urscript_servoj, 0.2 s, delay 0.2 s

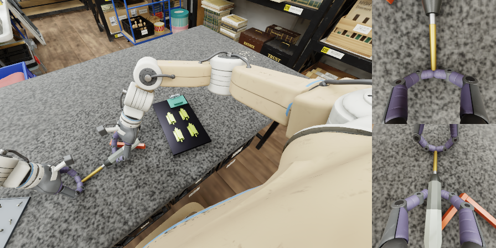R joints 73 17 -76 82 -65 -4 148, 423 -5 44, 2 56 -83, 100 -1 1, 20, tips 0 -18 145, 0 19 146. L joints 80 25 -91 84 -68 -1 147, 426 131 -1, 1 -30 -95, -100 0 -1, 0, tips 0 7 129, 0 -7 130. Torso joints 428. Base. Head -37 52. Camera 89 -45 530, 49 -37 -79, -60 -80 0
servoj([1.2690, 0.3023, -1.3273, 1.4389, -1.1289, -0.0625, 2.5772]) # right
rq_move(215) # right
set_thumb([0.000, -0.018, 0.145]) # right
set_index([0.000, 0.019, 0.146]) # right
servoj([1.4027, 0.4402, -1.5889, 1.4695, -1.1875, -0.0245, 2.5650]) # left
rq_move(255) # left
set_thumb([0.000, 0.007, 0.129]) # left
set_index([0.000, -0.007, 0.130]) # left
set_torso([0.428])
set_base([0.000, 0.000, 0.0000])
set_head([-0.6460, 0.9069])

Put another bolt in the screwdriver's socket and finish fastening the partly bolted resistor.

servoj([1.2669, 0.3169, -1.3229, 1.4482, -1.1312, -0.0543, 2.5702]) # right
rq_move(245) # right
set_thumb([0.000, 0.016, 0.126]) # right
set_index([0.000, -0.027, 0.117]) # right
servoj([1.3996, 0.4332, -1.5893, 1.4669, -1.1822, -0.0258, 2.5653]) # left
set_thumb([0.000, 0.005, 0.129]) # left
set_index([0.000, -0.001, 0.126]) # left
set_base([0.000, 0.000, -0.0002])
